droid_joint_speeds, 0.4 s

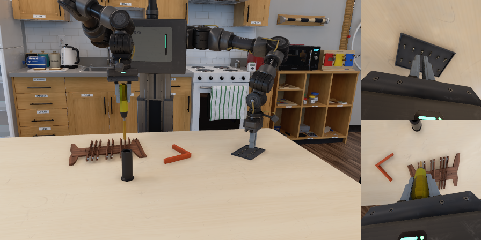R joints 113 4 -119 91 -62 22 -23, 537 -57 260, 0 1 -100, 33 -94 -1, 29. L joints 77 68 -111 103 -59 -11 2, 394 487 37, 0 0 -100, 86 -50 0, 8. Torso joints 769. Base. Camera 1677 187 503, -96 -2 -27, -3 100 2

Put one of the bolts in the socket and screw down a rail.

[0.00, 0.00, 0.00, 0.00, 0.00, 0.00, 0.00, 1.00, -0.08, -0.04, -0.01, -0.05, 0.10, -0.05, -0.07, 0.92, 0.000, 0.000, 0.000, 0.000]
